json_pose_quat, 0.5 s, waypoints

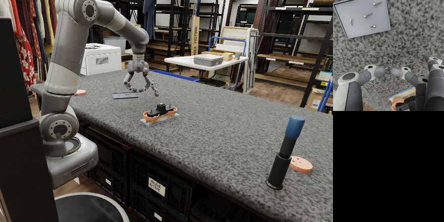R 535 72 73, 0 0 -100, 70 -72 0, 9, tips 0 -18 158, 30 103 172, 0 15 160, -30 103 172. Base. Camera -236 -680 427, 75 53 -40, 60 -80 7
{"arm": {"position": [0.535, 0.072, 0.073], "rotation": [0.002, -0.927, -0.376, 0.001], "gripper": 0.009, "thumb": [0.000, -0.018, 0.158], "index": [0.030, 0.103, 0.172], "middle": [0.000, 0.015, 0.160], "ring": [-0.030, 0.103, 0.172]}, "base": [0.000, 0.000, 0.000]}

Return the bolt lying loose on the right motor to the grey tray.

{"arm": {"position": [0.553, 0.175, 0.051], "rotation": [-0.039, -0.868, -0.494, -0.025], "gripper": 0.000, "thumb": [0.000, -0.016, 0.157], "middle": [0.000, 0.010, 0.157]}}
